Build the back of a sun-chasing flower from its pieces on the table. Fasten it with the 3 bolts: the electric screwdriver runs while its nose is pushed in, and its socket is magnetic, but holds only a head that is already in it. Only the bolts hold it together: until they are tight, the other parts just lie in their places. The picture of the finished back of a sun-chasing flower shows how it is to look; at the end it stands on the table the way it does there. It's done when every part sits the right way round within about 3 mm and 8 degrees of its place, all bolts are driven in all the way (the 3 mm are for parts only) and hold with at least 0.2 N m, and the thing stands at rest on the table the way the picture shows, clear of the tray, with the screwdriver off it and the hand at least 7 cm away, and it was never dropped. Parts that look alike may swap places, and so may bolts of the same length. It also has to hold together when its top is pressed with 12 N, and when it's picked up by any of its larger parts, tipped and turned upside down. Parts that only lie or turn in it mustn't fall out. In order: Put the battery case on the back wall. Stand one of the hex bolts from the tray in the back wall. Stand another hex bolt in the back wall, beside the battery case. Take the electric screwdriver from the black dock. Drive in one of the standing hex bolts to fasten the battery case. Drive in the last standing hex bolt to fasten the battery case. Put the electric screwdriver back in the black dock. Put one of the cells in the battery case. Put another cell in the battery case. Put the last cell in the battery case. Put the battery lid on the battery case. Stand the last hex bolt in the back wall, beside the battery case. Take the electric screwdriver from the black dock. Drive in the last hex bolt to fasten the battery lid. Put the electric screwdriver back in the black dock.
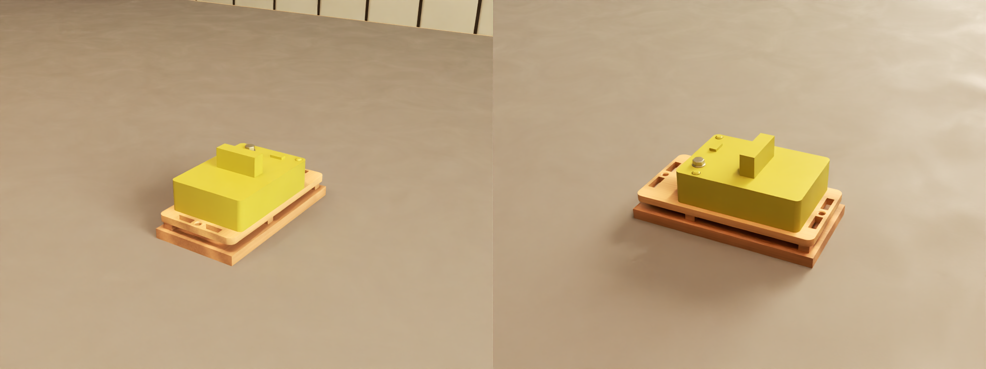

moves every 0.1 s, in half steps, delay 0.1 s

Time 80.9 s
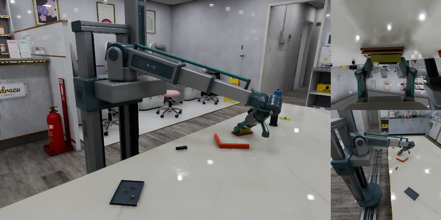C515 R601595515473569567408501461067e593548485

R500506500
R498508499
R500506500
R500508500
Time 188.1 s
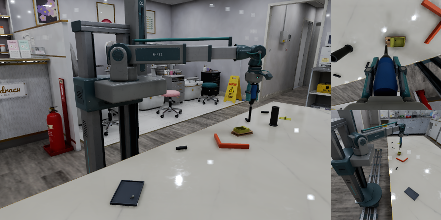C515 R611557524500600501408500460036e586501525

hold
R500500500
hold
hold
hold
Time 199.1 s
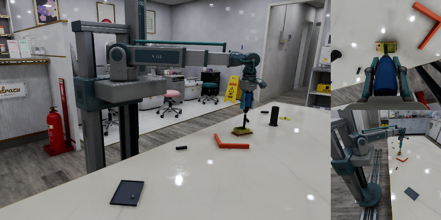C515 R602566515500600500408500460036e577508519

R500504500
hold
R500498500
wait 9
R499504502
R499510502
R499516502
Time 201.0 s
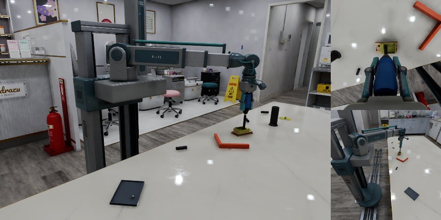C515 R602567516501600500408501460036e577509519

hold
hold
hold
hold
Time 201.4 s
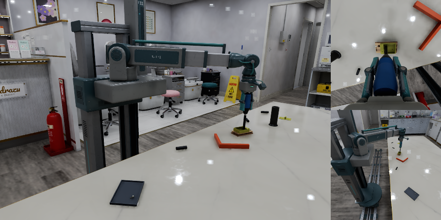C515 R602567516501600500408501460036e577510518

hold
hold
hold
hold
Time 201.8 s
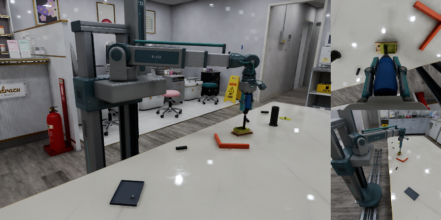C515 R602567515501600500408501460036e577510518

hold
hold
hold
R503522500
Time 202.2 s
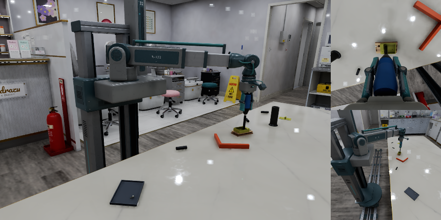C515 R602568515501600500408501460036e577510518

R502524501
R502526501
hold
R501524498
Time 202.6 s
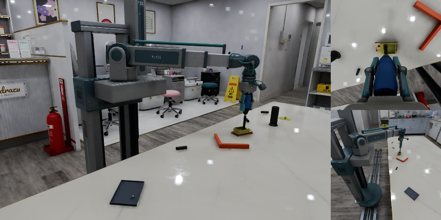C515 R602568516501600500408501460036e577510519

hold
R503524500
hold
hold
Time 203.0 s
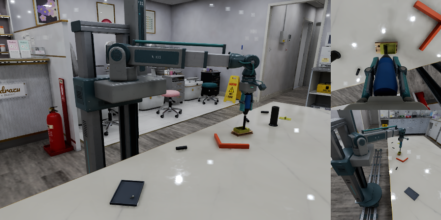C515 R602568515501600500408501460036e577510518

R503524500
hold
hold
R502524501
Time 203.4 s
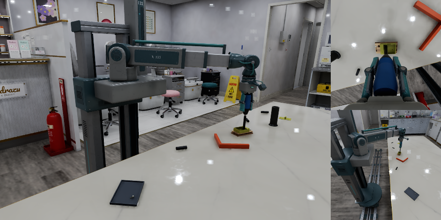C515 R602568515500600500409501459036e577510518

hold
R500526500
R503526500
hold
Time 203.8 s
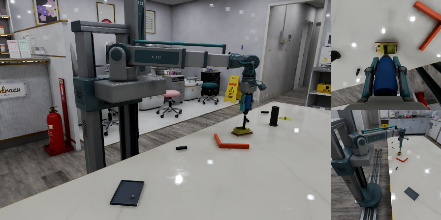C515 R602568516501600500408501460036e577510519

hold
hold
hold
R501526498
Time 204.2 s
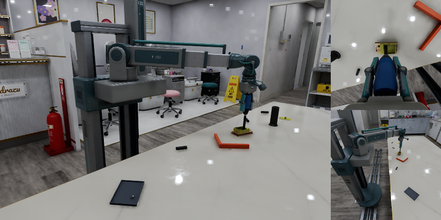C515 R602568516500600500408501460036e577510519

hold
hold
hold
hold
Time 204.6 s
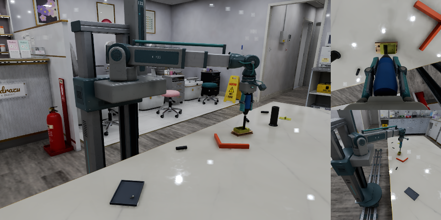C515 R602568515501600501408501460036e577510518

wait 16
R503522500
R500516500
R501506498
R500496497498500499500
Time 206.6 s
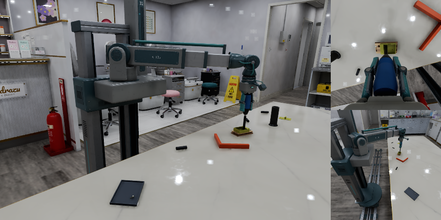C515 R602568515500600501408501460036e577510518

R489492494503500492500
R480492489505500484500
R470498486509500476500
R464500484511500473500
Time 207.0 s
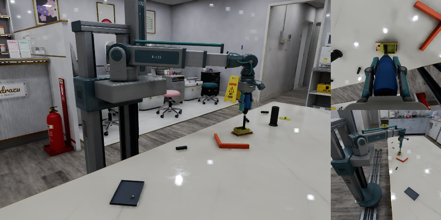C515 R601567515505600503409506460036e574509517

R461502484511500470500
R463504486514500470500
R463506486512500469500
R466508485514500470500
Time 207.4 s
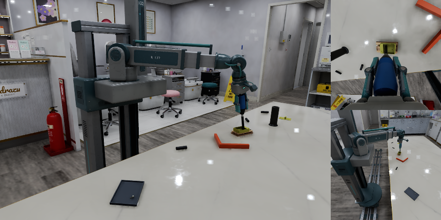C515 R594567512524596511412527461036e556511511

R466512485514500470500
R466514485514500470500
R468514485514500470500
R470514486512502472500
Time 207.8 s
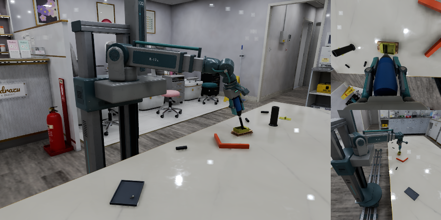C515 R589569510539591517417542464036e545514508

R477510490510500477500
R485506493507500485500
R492498497
R497492498501500496500
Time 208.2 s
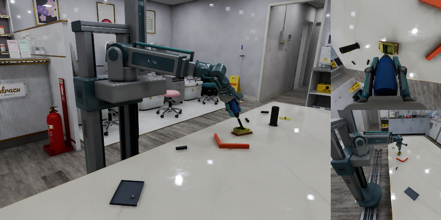C515 R586571508549585522423553466036e535519504

R498490499
R500490500
R500492500
hold
